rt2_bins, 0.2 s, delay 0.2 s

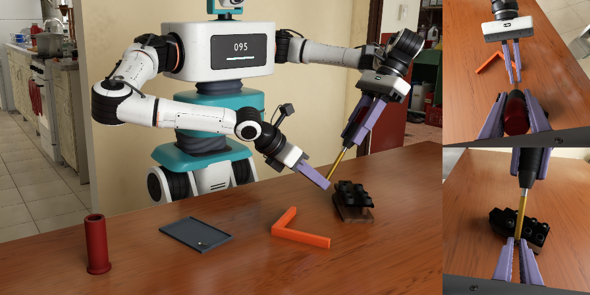R 492 -9 83, 20 74 -64, 96 -26 0, 12. L 512 67 191, -14 -51 -85, -97 26 0, 32. Base. Camera 1189 -802 480, -78 55 -29, 58 82 0

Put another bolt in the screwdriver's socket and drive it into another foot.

0 128 128 128 128 128 128 232 128 130 131 128 128 128 211 128 128 128
